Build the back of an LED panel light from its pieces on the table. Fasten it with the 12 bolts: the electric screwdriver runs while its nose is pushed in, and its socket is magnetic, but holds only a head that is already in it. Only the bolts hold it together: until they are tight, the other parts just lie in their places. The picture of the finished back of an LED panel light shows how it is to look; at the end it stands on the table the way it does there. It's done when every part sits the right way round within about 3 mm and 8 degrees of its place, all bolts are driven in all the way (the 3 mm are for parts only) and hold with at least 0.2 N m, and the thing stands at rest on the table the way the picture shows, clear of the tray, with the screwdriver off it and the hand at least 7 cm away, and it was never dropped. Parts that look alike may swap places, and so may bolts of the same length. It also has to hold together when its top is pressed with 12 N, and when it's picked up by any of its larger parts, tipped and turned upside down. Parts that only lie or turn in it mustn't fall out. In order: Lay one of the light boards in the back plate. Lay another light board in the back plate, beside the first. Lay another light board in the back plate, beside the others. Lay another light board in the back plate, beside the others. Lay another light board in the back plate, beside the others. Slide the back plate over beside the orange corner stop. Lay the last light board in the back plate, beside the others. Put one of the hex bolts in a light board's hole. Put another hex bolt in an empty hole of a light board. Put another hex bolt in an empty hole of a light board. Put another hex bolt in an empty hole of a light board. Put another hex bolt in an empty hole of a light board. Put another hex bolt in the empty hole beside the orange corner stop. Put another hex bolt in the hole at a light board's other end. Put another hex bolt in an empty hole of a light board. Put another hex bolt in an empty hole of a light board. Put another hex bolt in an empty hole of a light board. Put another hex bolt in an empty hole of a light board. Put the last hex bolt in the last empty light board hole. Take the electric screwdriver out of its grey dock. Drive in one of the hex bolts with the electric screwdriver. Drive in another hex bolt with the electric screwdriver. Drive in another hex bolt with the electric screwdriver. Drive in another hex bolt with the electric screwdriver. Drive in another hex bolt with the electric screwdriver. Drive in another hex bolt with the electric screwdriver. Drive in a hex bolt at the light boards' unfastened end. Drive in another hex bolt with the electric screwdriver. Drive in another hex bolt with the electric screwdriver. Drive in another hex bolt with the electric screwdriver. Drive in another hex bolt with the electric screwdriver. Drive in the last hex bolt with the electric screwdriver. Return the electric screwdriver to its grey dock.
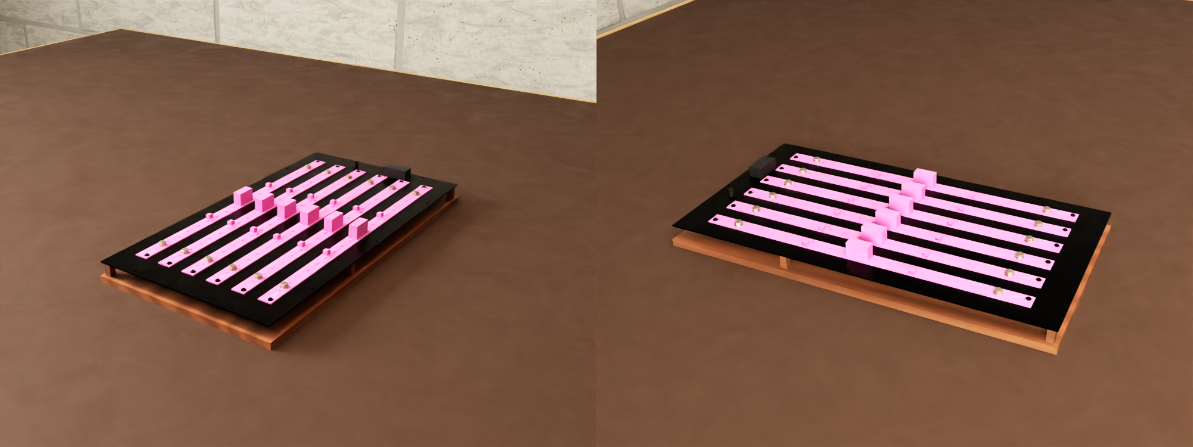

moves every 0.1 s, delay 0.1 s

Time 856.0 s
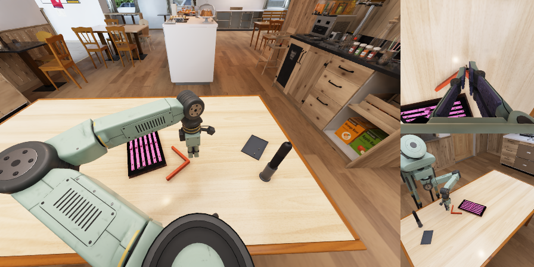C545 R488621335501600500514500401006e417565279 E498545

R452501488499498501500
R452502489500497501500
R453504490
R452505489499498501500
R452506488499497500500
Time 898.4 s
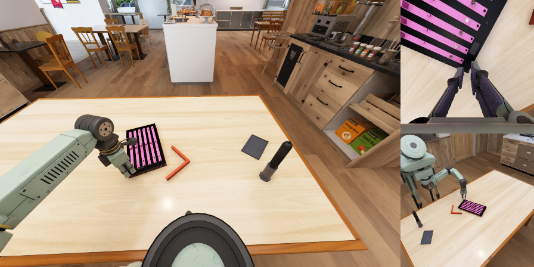C545 R424631321501600501562500421015e411573230 E498545

R499501497508521486500
R497502498510510479500
R497501499511503475500e505543482
R497502499511501474500
R497503499512500473500
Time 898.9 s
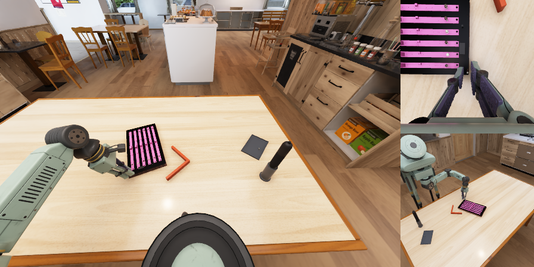C545 R423631320536592514539499408015e413591222 E498545

R497503499511500473500
R497503499511500474500
R497503499511500474500
R497503499511500474500
R497502499510500476500
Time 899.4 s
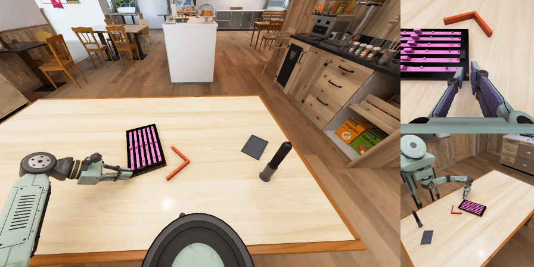C545 R422633319574559531538500408015e418612221 E498545

R498503499509500479500
R499503499506500485500
R500502500503500491500
hold
hold
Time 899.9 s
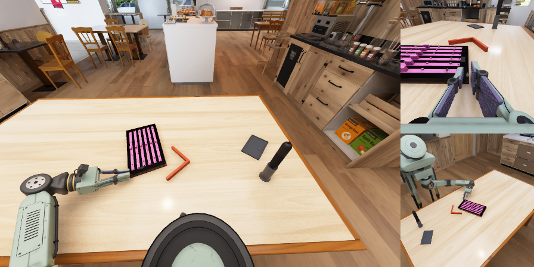C545 R421634319588531536538500408015e421622224 E498545

R500500500500500500500
hold
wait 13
R500500500500500500496
R500500500500499500500
R500501501500498500500
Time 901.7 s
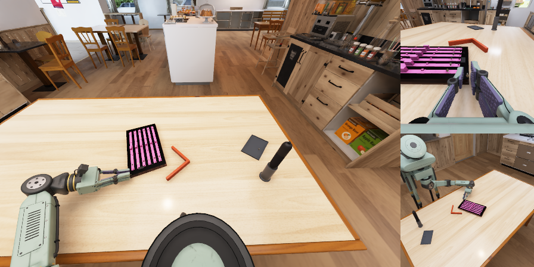C545 R421634319588531536538500408012e421622224 E498545

R500501501500497500500
R501501501500496500500
R501501500
hold
R500501500
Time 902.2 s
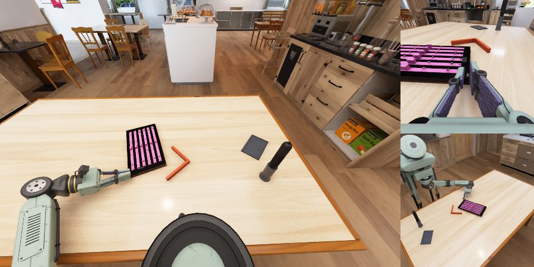C545 R421635319586531541543500410011e423623222 E498545

R500501500500500500496
hold
hold
hold
hold
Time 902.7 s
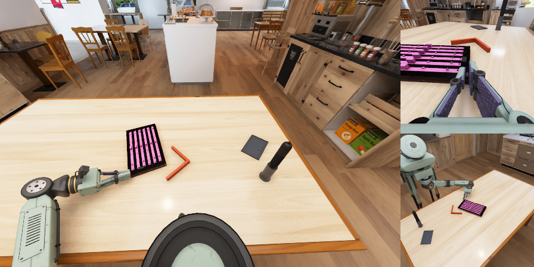C545 R421635319586531540543500410007e423623222 E498545

R500500501500500500497
hold
hold
hold
hold
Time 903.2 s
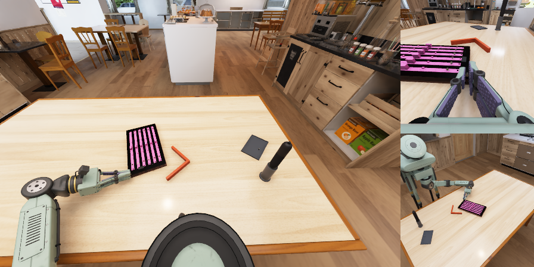C545 R421635319586531540542500409006e423623222 E498545

hold
hold
hold
hold
hold
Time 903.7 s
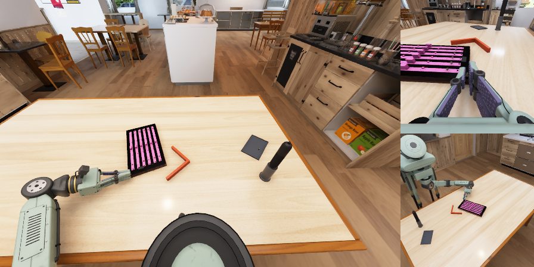C545 R421635319586531540542500409006e423623222 E498545

hold
hold
hold
R500499500500499501500
R500498500499499503500
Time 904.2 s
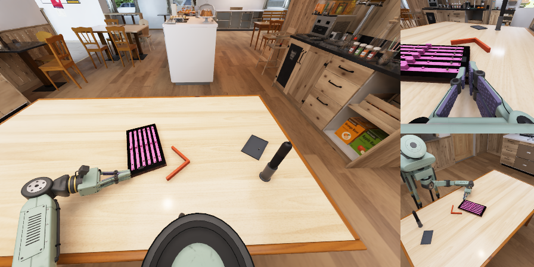C545 R421635319586531540543500410006e423623222 E498545

R501495500497500507500
R502491500494500513500
R503488501491499518500
R502486504488497523500
R501485510487493524500
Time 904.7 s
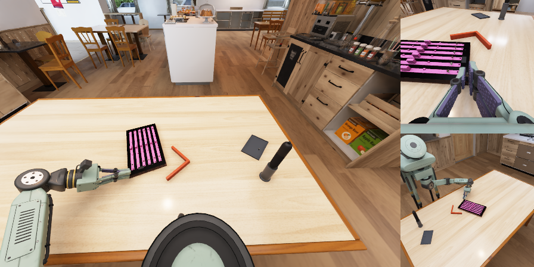C545 R422631319576554537544499410006e418611218 E498545

R499487520487487521500e487455500
R497489530488481518500
R494491538489475514500
R492493542490471511500
R490496544489469509500
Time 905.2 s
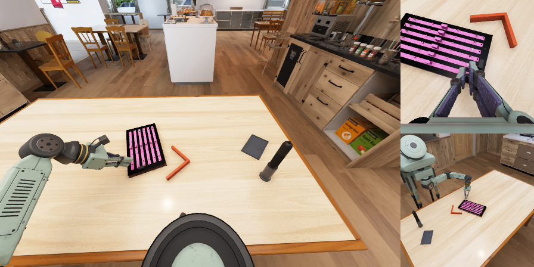C545 R420624334540583538571499430006e412587224 E498545

R489498544488470508500
R489500545487470507500
R488501546486470506500
R488504547486469504500
R488506546486469502500
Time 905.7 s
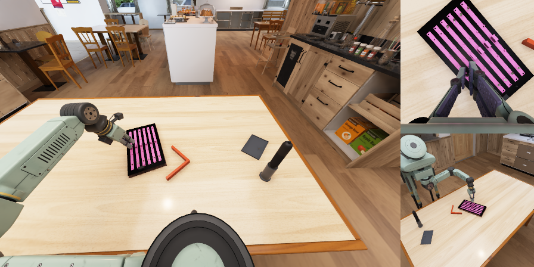C545 R415624358508595529597498477006e411567254 E498545

R487508546485469500500
R486509544485471499500
R488510539487474499500
R491510532490478499500
R494508520494486499500
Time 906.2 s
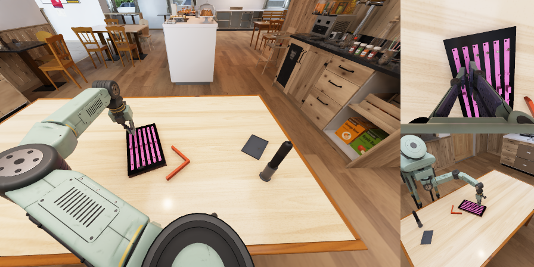C545 R408628381500600505596498529006e423566291 E498545

R496507510497493499500
hold
R500502500500499500500
hold
R500500500
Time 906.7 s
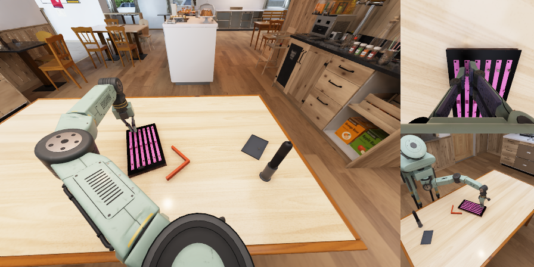C545 R407630385501600501592498539006e425568296 E498545

hold
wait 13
R499502501
R499503501501500500500
R499504501
R499503501
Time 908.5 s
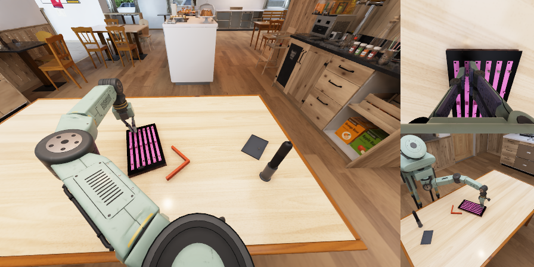C545 R407631385501600502592498539006e425568296 E498545

R500503501501500501500
R500502501
hold
hold
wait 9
R501500500499500500500
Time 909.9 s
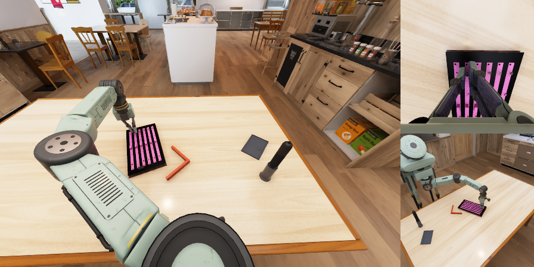C545 R407632385500600503592498539006e425569295 E498545

R501500500498500501500
hold
hold
hold
hold
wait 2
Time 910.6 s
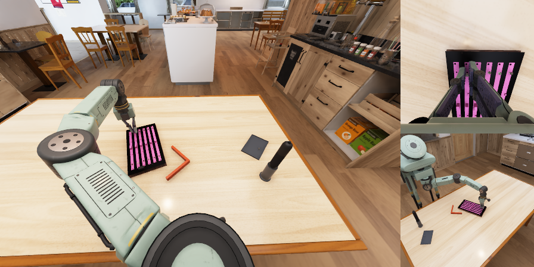C545 R407632385500600501592500539006e426568297 E498545

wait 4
R500501500
hold
R500502500
R500503500
R500503500
R500502500
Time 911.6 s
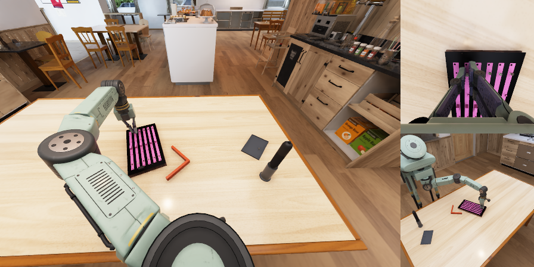C545 R407633385500600501592500539006e426569297 E498545

R500502500
hold
R500500500
hold
hold
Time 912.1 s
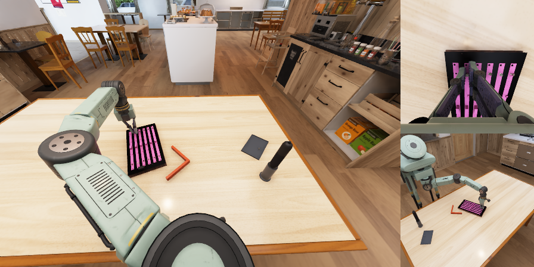C545 R407633385500600501592500539006e426569296 E498545

hold
hold
hold
hold
hold
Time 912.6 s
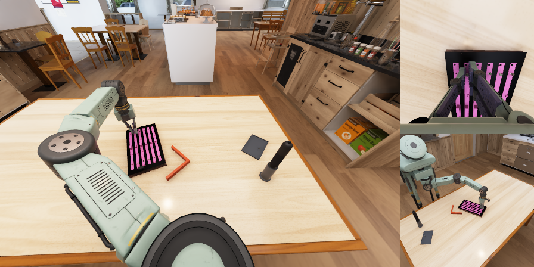C545 R407633385500600501592500539006e426569296 E498545

hold
hold
R500501500
R500502500
R500502500
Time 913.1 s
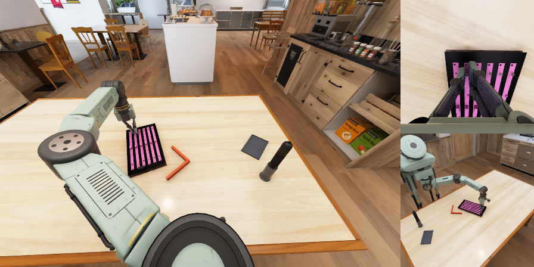C545 R407633385500600501592500539006e426569296 E498545

R500502500
R501502500
hold
hold
hold
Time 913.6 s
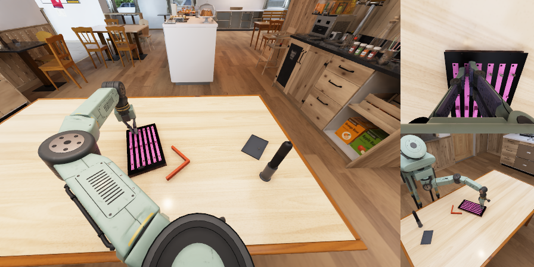C545 R407634385499600501592500539006e425569296 E498545

hold
hold
hold
hold
R500501500500500499503
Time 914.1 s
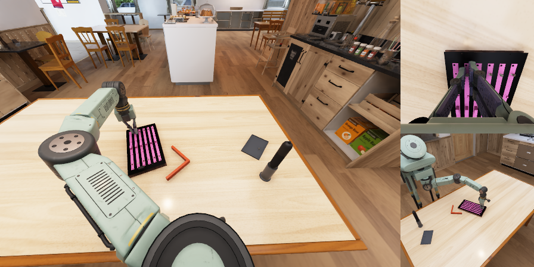C545 R407634385499600501592500539006e425569296 E498545

hold
hold
R500500500
hold
hold
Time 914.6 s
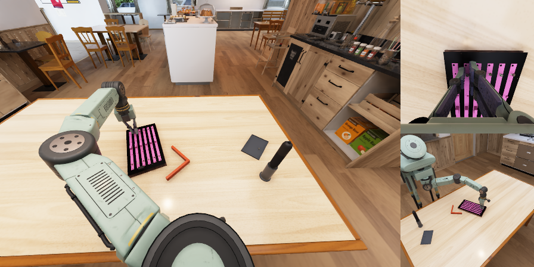C545 R407634385500600501592499539008e425570297 E498545

R500499501500500500503
hold
R500500500
hold
hold
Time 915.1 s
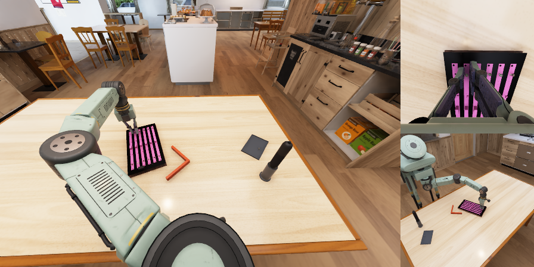C545 R407634385500600501592499539011e426570297 E498545

hold
hold
hold
hold
hold
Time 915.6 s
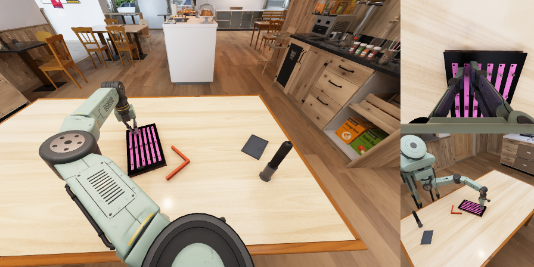C545 R407634385500600501592499539011e426570297 E498545

hold
hold
hold
hold
hold
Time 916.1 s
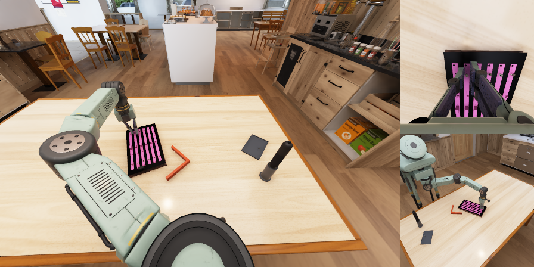C545 R407634385500600501592499539011e426570297 E498545

hold
hold
hold
hold
hold
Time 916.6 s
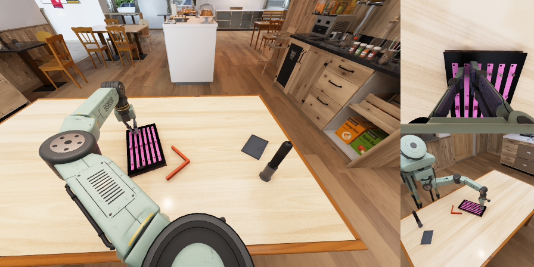C545 R407634385500600501592499539011e426570297 E498545

hold
hold
hold
hold
hold
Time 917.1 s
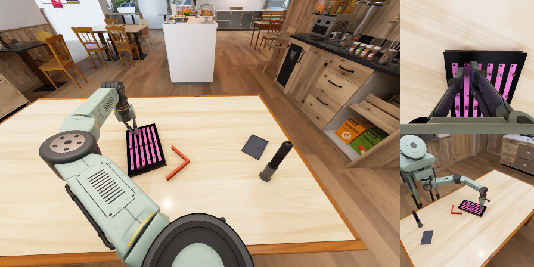C545 R407634385500600501592499539011e426570297 E498545

hold
hold
hold
hold
hold
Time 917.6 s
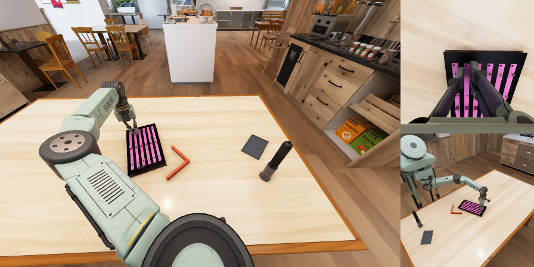C545 R407634385500600501592499539011e426570297 E498545

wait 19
R500497500
R502494500500501500507
R510491498500507500500
R520489495500513500500
R530489493500520500500
R539491492500526500500
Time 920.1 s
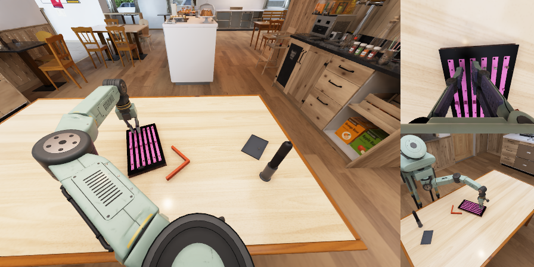C545 R413630384500600501597500526018e424566293 E498545

R544493492500530500500
R543493493500531500500
R544492493499532499500
R545492493499531499500
R547493494499531500500
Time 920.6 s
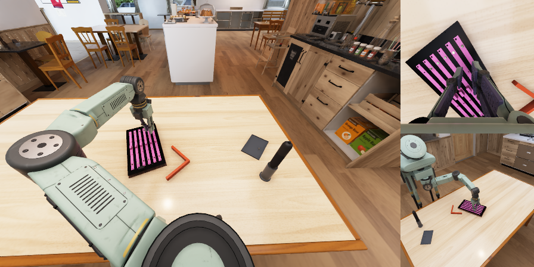C545 R436626380500600501595500470018e423562290 E498545

R549493495499532500500
R548494495500531499500
R549494494500532499500
R548495493499532500500
R547496495499531500500
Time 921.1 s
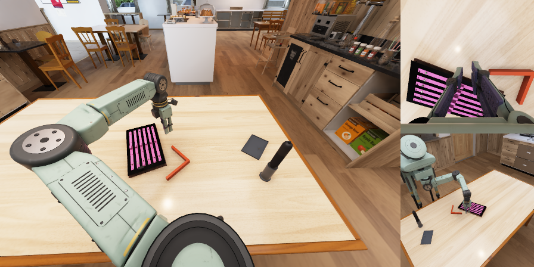C545 R462622376500600501562500422018e426561294 E498545

R547498495500531499500
R547499494500531499500
R549500494500532500500
R548501494499531500500
R549501494499531500500
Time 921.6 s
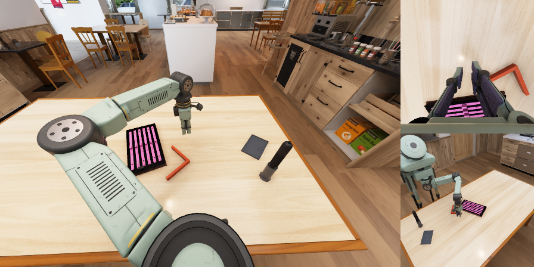C545 R487621373500600500508500400018e433561304 E498545

R549502494500531499500
R547503493500531499500
R546504493500531500500
R547505493500531500500
R547506492500531500500
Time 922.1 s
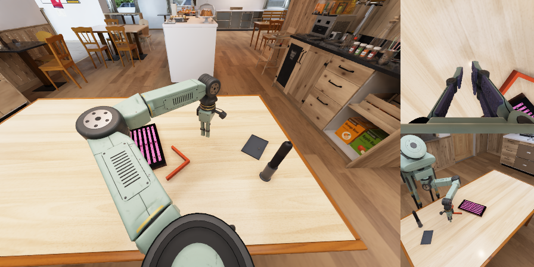C545 R513623370500600500451499413018e444564315 E498545

R547506492500531500500
R548506493500531499500
R549508493500531499500
R549509493500531500500
R549509492500531500500
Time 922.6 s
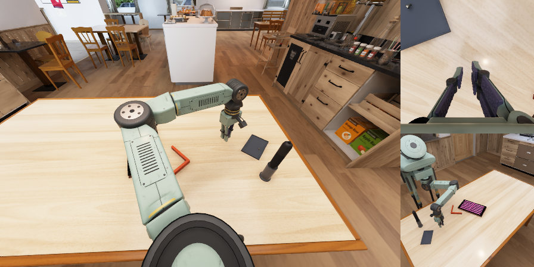C545 R536626366499600499414499449018e457566324 E498545

R548509492500531499500
R547511492501531499500
R547512493501531499500
R546511493500529500500
R542509493500527500500
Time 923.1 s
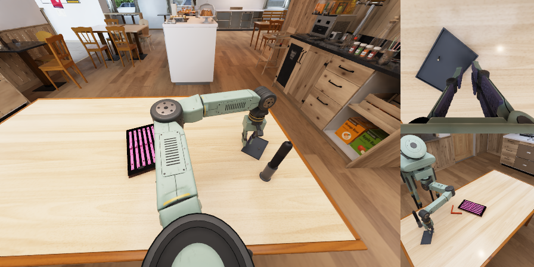C545 R565632362499600500401499511018e482572334 E498545

R531506494501520499500
R520503496501513499500
R510502499500507500500
R504501500
hold
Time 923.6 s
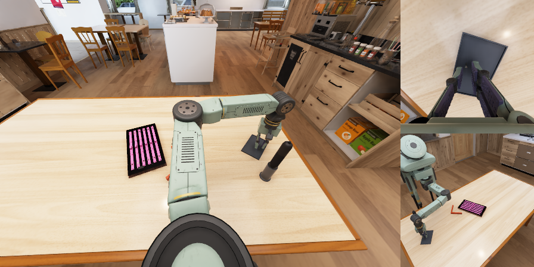C545 R578635360499600500407499538018e491573336 E498545

hold
hold
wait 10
R500500500500500500492
R500502499
R500504498
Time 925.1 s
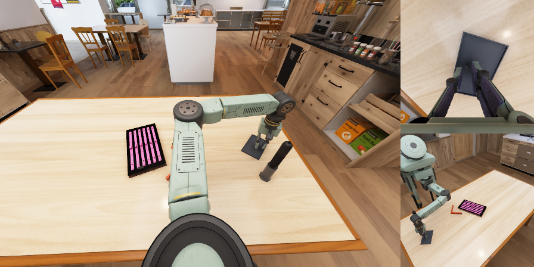C545 R578635360499600500407499538016e491573336 E498545

R500505499500501500500
R500505499
R500504500
R501503500
R501502500
